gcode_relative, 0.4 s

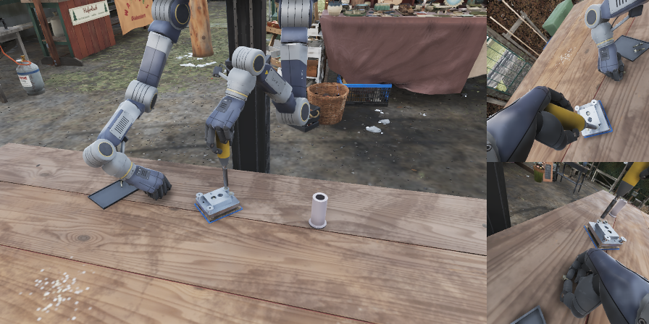R 452 -163 -7, -25 -5 -97, -21 98 0, 0, tips 18 39 104, 19 56 105, 7 43 71, -10 40 62, -21 39 56. L 441 69 195, -4 5 -100, -87 50 6, 28, tips 16 -24 125, 23 -68 125, 7 -67 125, -11 -43 56, -22 -42 51. Base. Camera 1216 359 662, -81 -24 -54, -26 96 -4

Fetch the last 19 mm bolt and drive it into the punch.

T1 M100 (thumb) 0.4 -0.8 1.1
T1 M100 (middle) 0.0 0.1 -2.8
T1 M100 (ring) -0.9 0.8 -2.2
T1 M100 (little) -0.1 -0.2 -0.9
T2 G91 G1 X0.0 Y0.0 Z0.0 A0.0 B0.0 C0.0 S12.8
